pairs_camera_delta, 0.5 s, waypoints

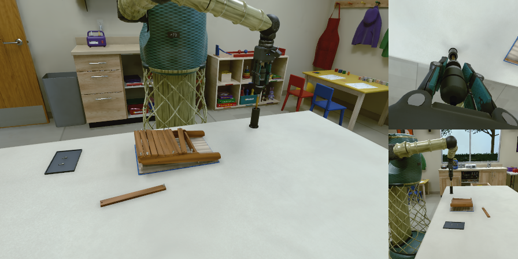R 308 -232 1093, -3 89 45, -96 11 -26, 35. Base. Camera 517, 2 -89 -45

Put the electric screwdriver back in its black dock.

position x=-1 y=+55 z=+28 rotation rx=+0.0 ry=+0.0 rz=-0.1 grip=-10 | base forward=+0 left=+0 turn_left=+0.0
